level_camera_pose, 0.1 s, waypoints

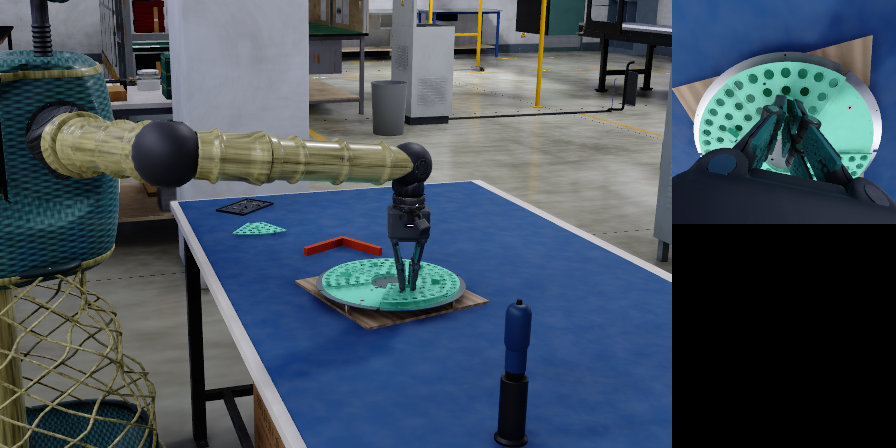R 143 585 1655, 0 100 0, -100 0 1, 7. Base. Camera 646, 0 27 96, 100 0 0
R536646664500600500400500501007 B500500500

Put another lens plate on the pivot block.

R536647664499600500400499501000 B500500499
